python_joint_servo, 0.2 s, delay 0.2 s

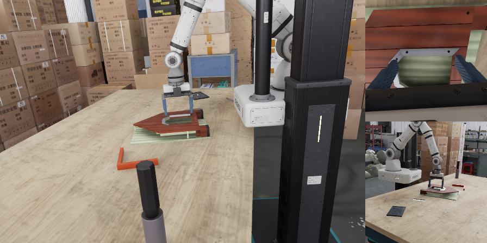R joints -85 37 117 0 26 78, 101 462 68, 0 0 -100, 12 -99 0, 100. Torso joints 503. Base. Camera -1004 390 427, 94 5 -34, 2 -100 -8
arm.servo_j([-1.482, 0.650, 2.044, 0.005, 0.448, 1.354])
arm.gripper.move(0.100)
torso.move(0.503)
base.move(0.000, 0.000, 0.000)

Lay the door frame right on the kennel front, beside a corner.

arm.servo_j([-1.477, 0.670, 2.051, 0.006, 0.421, 1.416])
